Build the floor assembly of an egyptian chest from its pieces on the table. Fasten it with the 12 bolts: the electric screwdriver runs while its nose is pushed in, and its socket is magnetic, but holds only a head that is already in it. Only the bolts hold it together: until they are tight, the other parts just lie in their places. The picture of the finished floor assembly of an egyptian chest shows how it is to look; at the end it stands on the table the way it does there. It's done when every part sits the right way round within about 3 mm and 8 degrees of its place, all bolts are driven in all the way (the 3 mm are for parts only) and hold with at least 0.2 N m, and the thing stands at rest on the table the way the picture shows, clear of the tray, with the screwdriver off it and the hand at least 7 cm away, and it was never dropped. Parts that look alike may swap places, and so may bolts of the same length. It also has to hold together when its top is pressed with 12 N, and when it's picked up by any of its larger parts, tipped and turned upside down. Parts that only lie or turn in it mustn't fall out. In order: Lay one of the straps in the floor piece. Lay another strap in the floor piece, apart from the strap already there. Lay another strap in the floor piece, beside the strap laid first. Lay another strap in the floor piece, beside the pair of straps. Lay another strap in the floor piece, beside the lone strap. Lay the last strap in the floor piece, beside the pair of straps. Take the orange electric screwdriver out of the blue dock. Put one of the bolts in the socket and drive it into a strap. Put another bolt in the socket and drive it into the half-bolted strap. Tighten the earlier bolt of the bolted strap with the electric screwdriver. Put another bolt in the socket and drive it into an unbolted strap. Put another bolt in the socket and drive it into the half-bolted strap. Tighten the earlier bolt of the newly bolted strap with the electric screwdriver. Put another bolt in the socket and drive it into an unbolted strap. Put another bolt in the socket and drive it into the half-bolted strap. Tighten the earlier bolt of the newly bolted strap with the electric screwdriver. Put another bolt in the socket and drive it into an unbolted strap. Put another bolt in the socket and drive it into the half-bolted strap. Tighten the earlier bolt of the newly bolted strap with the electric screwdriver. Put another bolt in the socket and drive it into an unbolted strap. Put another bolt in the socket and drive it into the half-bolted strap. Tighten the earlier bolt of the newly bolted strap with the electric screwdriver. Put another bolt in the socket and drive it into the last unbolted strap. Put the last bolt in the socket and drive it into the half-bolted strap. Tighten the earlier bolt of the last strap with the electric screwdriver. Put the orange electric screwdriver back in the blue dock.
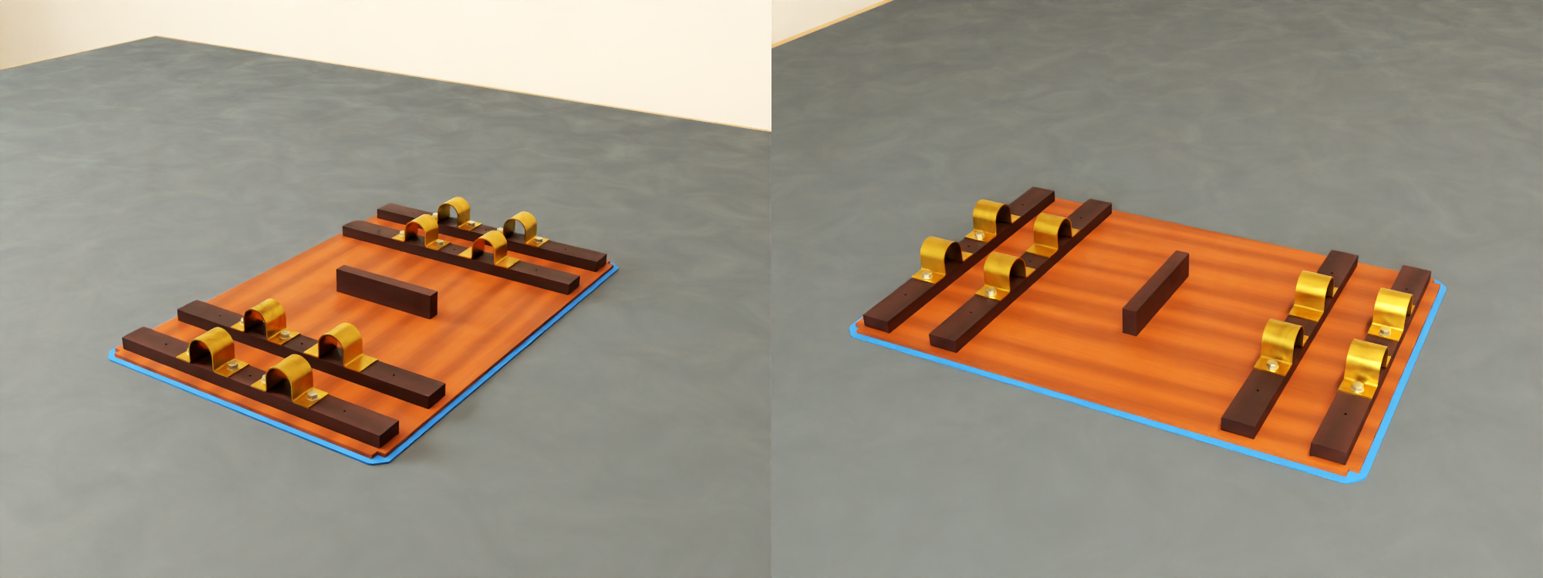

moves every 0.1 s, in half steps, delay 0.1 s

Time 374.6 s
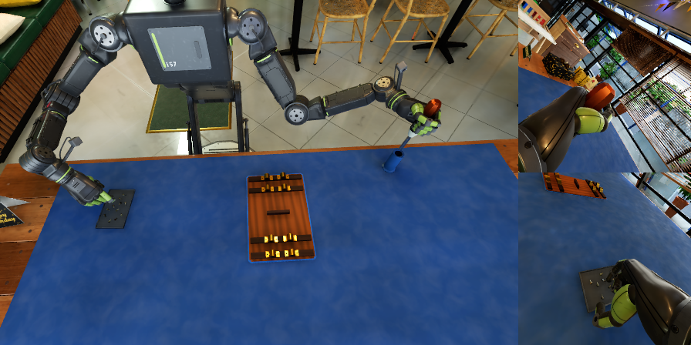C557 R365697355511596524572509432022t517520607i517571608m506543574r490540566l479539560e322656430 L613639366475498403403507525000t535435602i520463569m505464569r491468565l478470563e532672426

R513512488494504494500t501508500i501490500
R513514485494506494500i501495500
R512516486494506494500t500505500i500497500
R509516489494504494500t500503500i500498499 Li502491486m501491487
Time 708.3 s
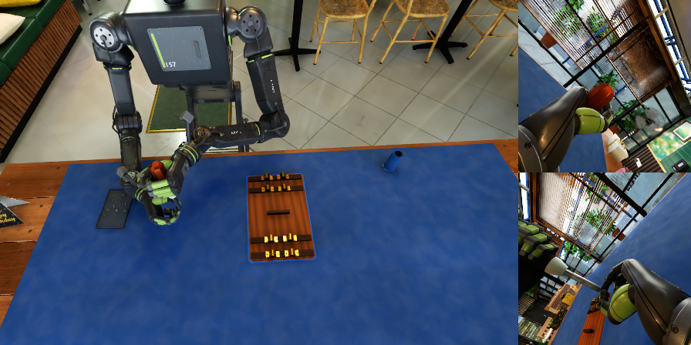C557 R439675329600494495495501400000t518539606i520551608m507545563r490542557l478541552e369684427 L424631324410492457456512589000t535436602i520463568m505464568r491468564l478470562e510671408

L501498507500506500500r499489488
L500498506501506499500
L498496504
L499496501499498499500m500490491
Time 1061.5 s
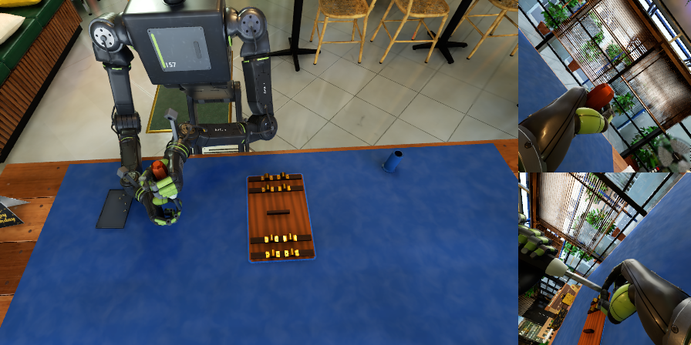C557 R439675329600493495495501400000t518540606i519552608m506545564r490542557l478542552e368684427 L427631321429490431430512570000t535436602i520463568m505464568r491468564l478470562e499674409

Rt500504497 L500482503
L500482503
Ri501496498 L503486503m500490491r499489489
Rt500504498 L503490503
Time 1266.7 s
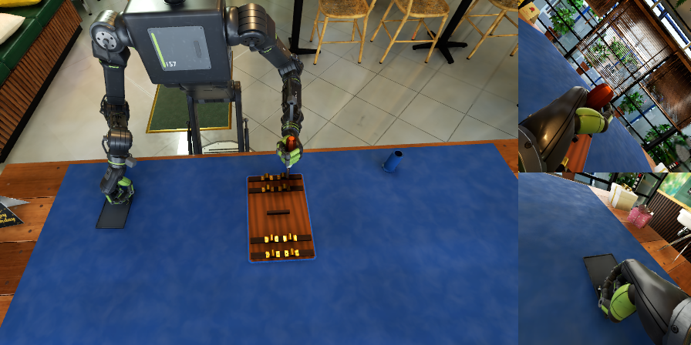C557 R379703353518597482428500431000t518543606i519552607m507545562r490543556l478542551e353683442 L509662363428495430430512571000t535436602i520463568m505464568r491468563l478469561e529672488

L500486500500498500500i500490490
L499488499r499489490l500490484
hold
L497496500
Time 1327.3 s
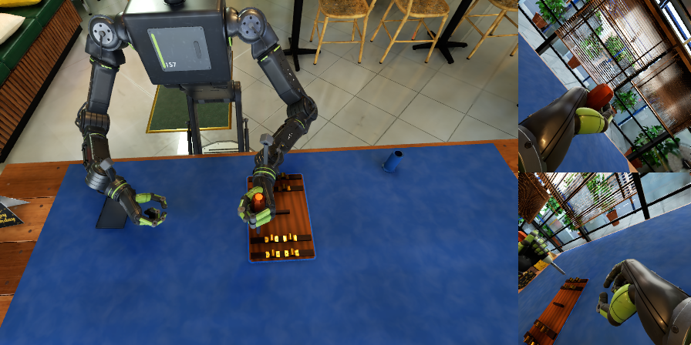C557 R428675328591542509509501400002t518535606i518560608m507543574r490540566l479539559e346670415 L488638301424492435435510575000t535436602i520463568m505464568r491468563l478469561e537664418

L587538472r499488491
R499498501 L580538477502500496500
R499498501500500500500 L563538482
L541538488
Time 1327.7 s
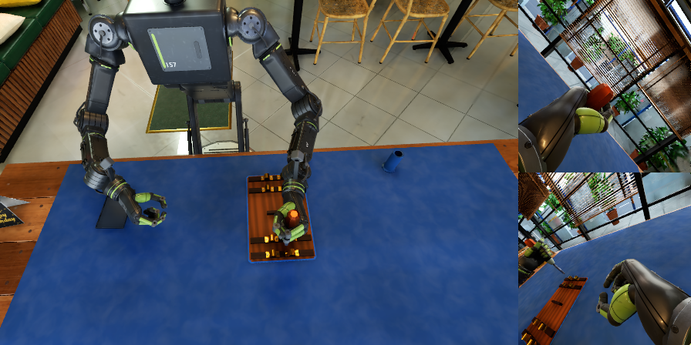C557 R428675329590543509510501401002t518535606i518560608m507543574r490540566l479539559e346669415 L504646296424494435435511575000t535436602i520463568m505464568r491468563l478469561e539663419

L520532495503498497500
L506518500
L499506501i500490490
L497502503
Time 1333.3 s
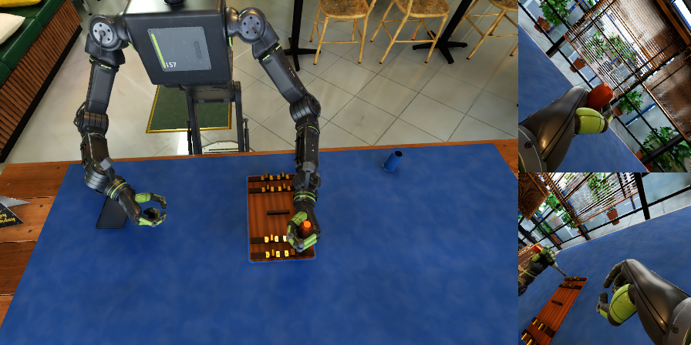C557 R428675328590543510510501401002t518535606i518560608m507543574r490540566l479539559e346669415 L511655294425495434434511575000t535436602i520463568m505464568r491468563l478469561e537664418

hold
Li500490491
hold
Ll499490486
L497498503
L497500503
L500504503i501490491
L500508503l500490486
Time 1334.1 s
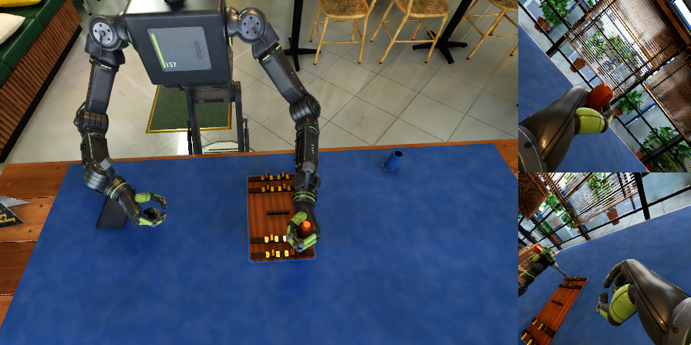C557 R428675328590543510510501401002t518535606i518560608m507543574r490540566l479539559e346669415 L511655294425495434434511575000t535436602i519463568m505464568r491468563l478469561e537664418

L499510501m500490491
L499510501
L500508503
L500506503i502490491
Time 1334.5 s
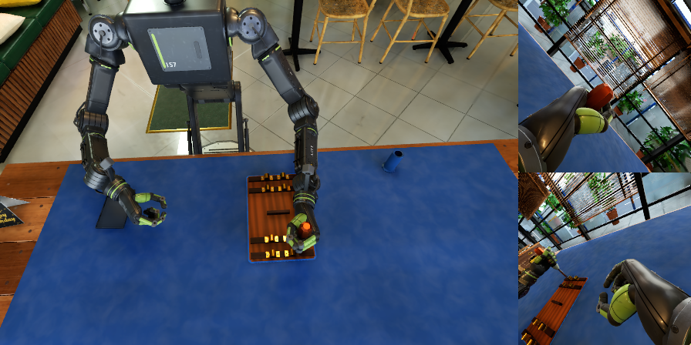C557 R428675328590543510510501401002t518535606i518560608m507543574r490540566l479539559e346669414 L511658294425495434434511575000t535436602i519463568m505464568r491468563l478469561e535666419

L500504500
hold
L499498501
hold
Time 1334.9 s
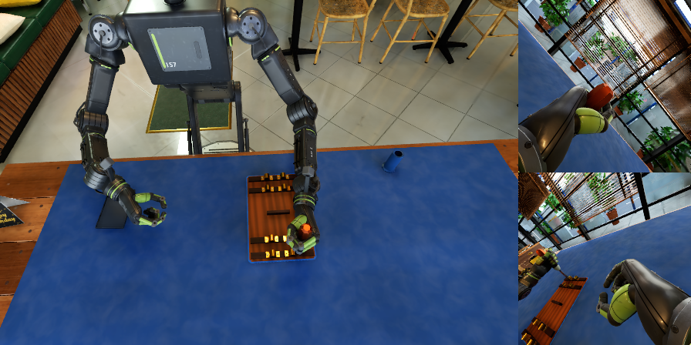C557 R428675328590543510510501401002t518535606i518560608m507543574r490540566l479539559e346669415 L511660294425495434434511575000t535436602i520463568m505464568r491468563l478469561e534666418

L498498504
hold
L497498503
L496498501m500489492
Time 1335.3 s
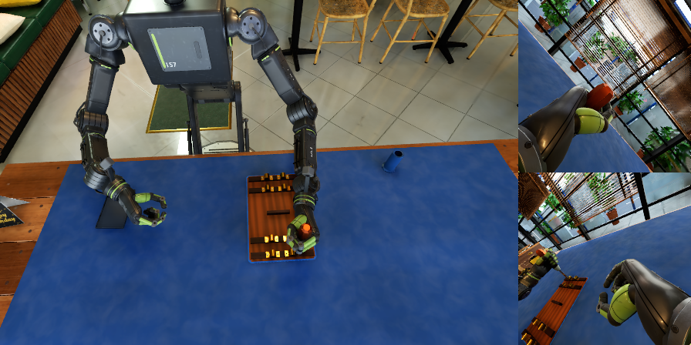C557 R428675329590543510510501401002t518535606i518560608m507543574r490540566l479539559e346669415 L511660294425495434434511575000t535436602i520463568m506464568r491468563l478469561e534666419

hold
L497496500
L497496500
hold
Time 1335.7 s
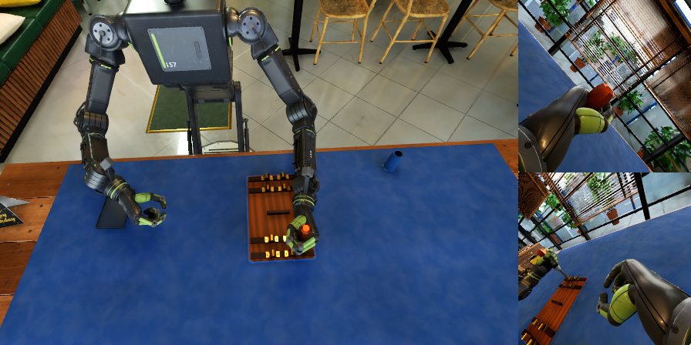C557 R428675328590543510510501401002t518535606i518560608m507543574r490540566l479539559e346669414 L511660293425495434434511575000t535436602i520463568m506464568r491468563l478469561e534666418

hold
L500498503
L501498504i501489491
hold
hold
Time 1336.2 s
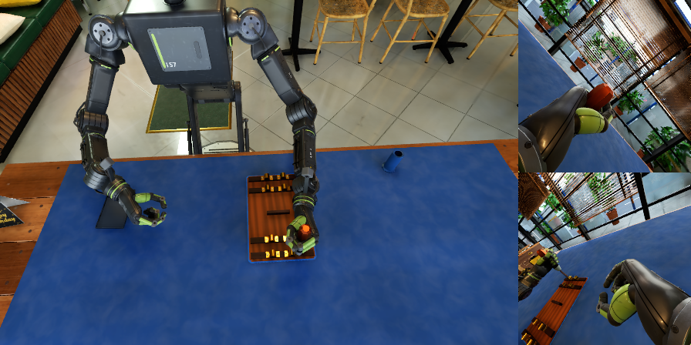C557 R428675328590543510510501401002t518535606i518560608m507543574r490540566l479539559e346669415 L511661294425495434434511575000t535436602i520463568m506464568r491468563l478469561e534666418

hold
hold
Ll500490486
hold
hold
Li501490491r498489490
hold
hold
hold
Lm500490491
hold
hold
hold
Lr499488491
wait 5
L499498501m499489492
hold
L500496503
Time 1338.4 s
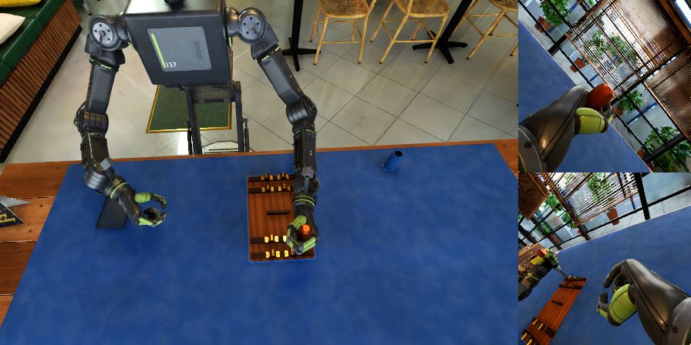C557 R428675328590543510510501401002t518535606i518560608m507543574r490540566l479539559e346669415 L511661294425495434434511575000t535436602i520463568m505464568r491468563l478469561e534666418

hold
L498496504
L497496506
L496496504
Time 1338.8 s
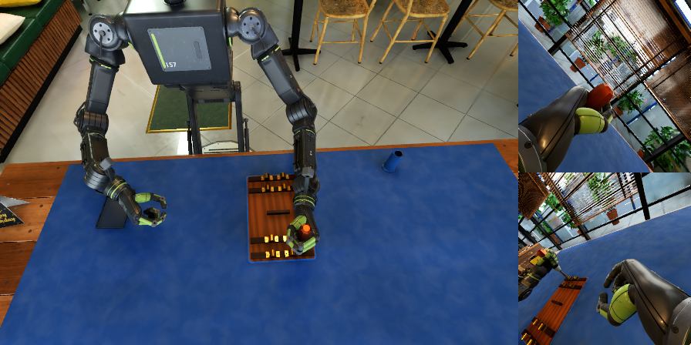C557 R428675328590543510510501401002t518535606i518560608m507543574r490540566l479539559e346669415 L511661294425495434434511575000t535436602i520463568m505464568r491468563l478469561e534666419

hold
L497496500
L499498499
hold
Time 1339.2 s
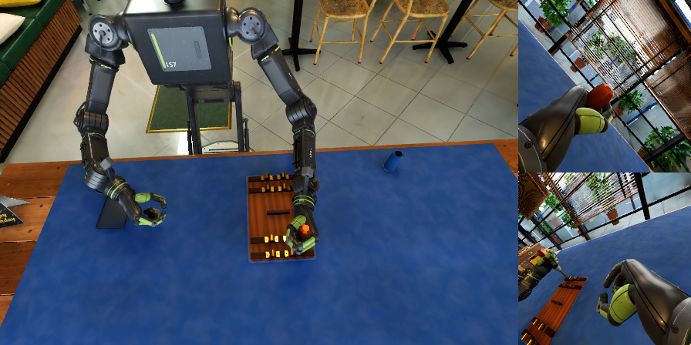C557 R428675329590543510510501401002t518535606i518560608m507543574r490540566l479539559e346669414 L511661294425495434434511575000t535436602i520463568m505464568r491468563l478469561e534667419

Lm500490491
L500496503
L501496504500500500500
hold
L497498503
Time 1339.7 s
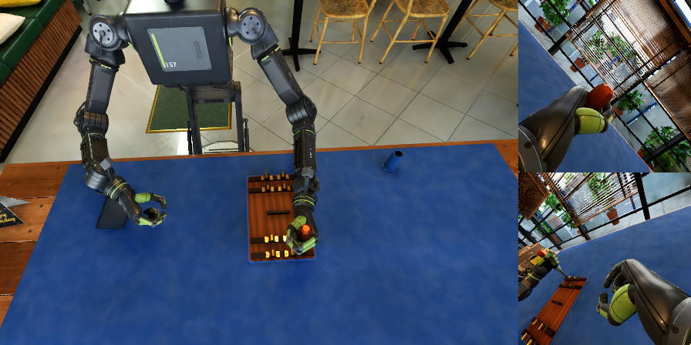C557 R428675328590543510510501401002t518535606i518560608m507543574r490540566l479539559e346669414 L511661294425495434434511575000t535436602i520463568m505464568r491468563l478469561e534667418

hold
hold
hold
L499498501
hold
Lm500489492
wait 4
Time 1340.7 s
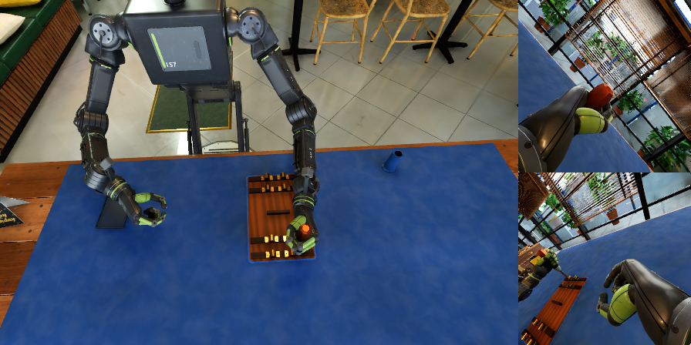C557 R428675329590543510510501401002t518535606i518560608m507543574r490540566l479539559e346669414 L511661294425495435434511575000t535436602i520463568m506464568r491468563l478469561e534667418

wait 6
L499498501
L499500501
L499502501
L499506501
L497508500
L497508500m500490491
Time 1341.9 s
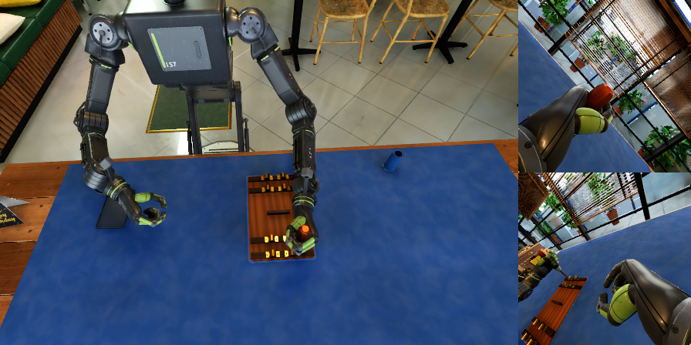C557 R428675329590543510510501401002t518535606i518560608m507543574r490540566l479539559e346669414 L511662294425496435435511575000t535436602i520462568m506464568r491468563l478469561e533667418

L499508501
hold
Le483512500
hold
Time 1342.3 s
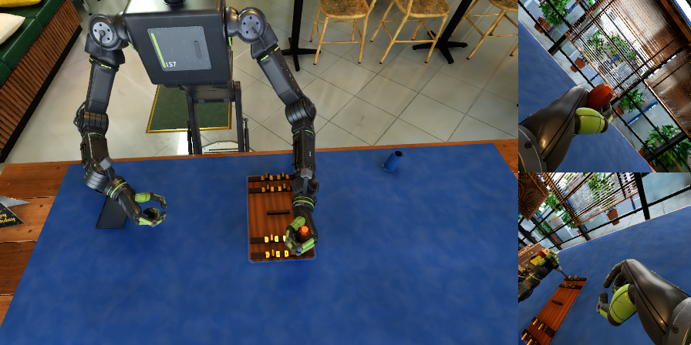C557 R428675329590543510510501401002t518535606i518560608m507543574r490540566l479539559e346669414 L510662293424496435435511575000t535436602i520463568m506464568r491468563l478469561e533667418

hold
hold
hold
hold
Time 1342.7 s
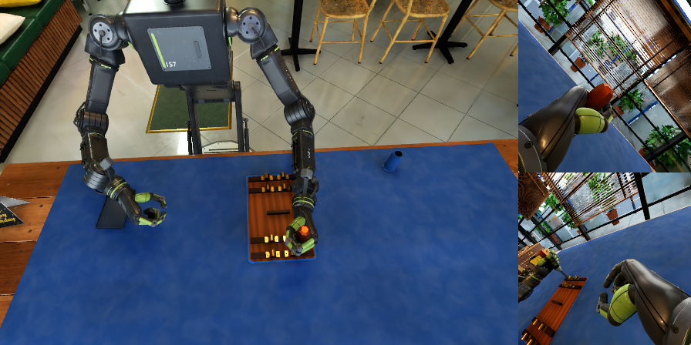C557 R428675329590543510510501401002t518535606i518560608m507543574r490540566l479539559e346669414 L510662293425496434435511575000t535436602i520463568m506464568r491468563l478469561e532667418

hold
hold
L500500503
L501496504
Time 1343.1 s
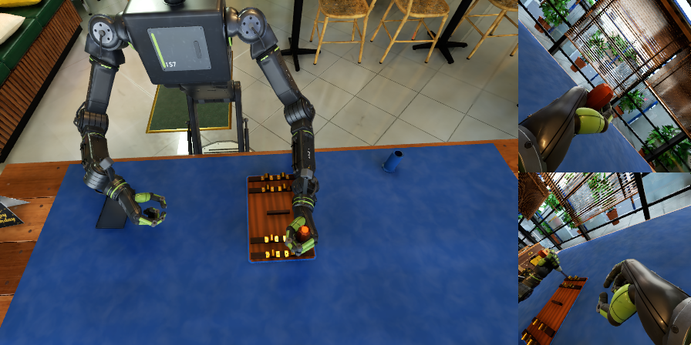C557 R428675329590543510510501401002t518535606i518560608m507543574r490540566l479539559e346669414 L511662293425496434435511575000t535436602i520463568m506464568r491468563l478469561e532667418

hold
L500498503r499489490
Lm499489492
hold
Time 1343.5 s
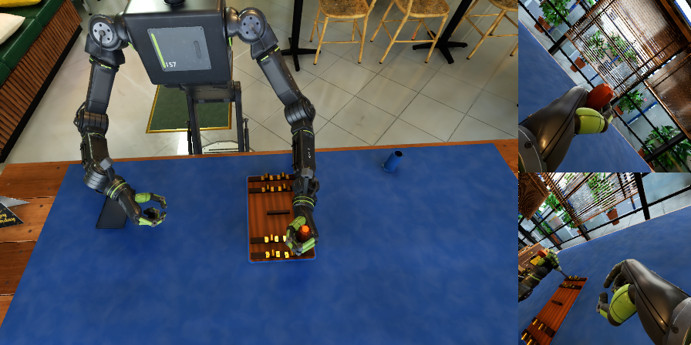C557 R428675329590543510510501401002t518535606i518560608m507543574r490540566l479539559e346669414 L511662294425496435435511575000t535436602i520463568m505464568r491468563l478469561e532667418

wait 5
Lm500490492
hold
hold
hold
Lr498488491
hold
hold
R497500503501502501500t500492500i499507500
R488502511501506507500t499488501i498511500 L501500501499498501500
R477506525501514513500t499494500i499506500 L501500501499494501500
R459512544504526524500t498488502i498513500 L501498501500492500500
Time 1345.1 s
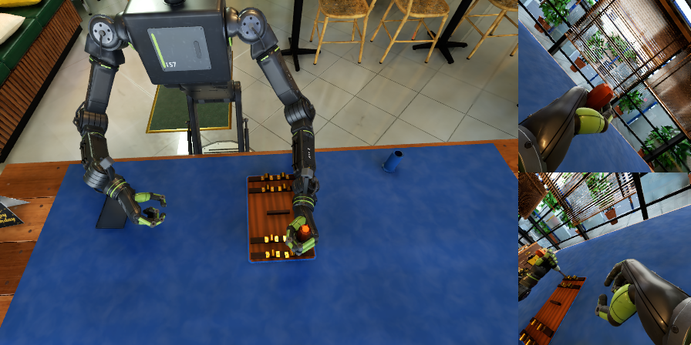C557 R427675329589545508508502400011t517528607i517566608m507543574r490540566l479539559e345669415 L511662294425495434434511574000t535436602i520462568m505464568r491468563l478469561e532668418

R445518558506536533500t499494500i499506500 L503494500500492500500
R435520565509542536500t498487506i498515510e478516570 L503486500
R432522565513544537500t499487513i499515517 L501478501
R433522566517546539500t501483515 L500468503m500490491
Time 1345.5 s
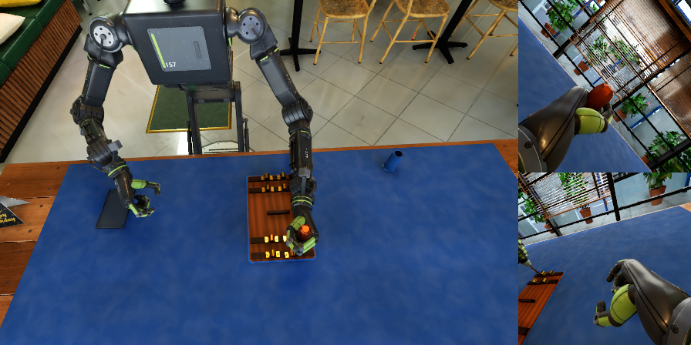C557 R415680339577563490483505402028t516518609i515578611m507543574r490540566l479539559e338671428 L511661293428496431431511571000t535436602i520463568m505464568r491468563l478469561e531669419

R433522566522546537500t501490510 L500470503500498500500
R433522563525546535500t500494504i500503501 L499478501
R433526563527546532500t500498501 L499486501
R435526562530544529500 L499488501
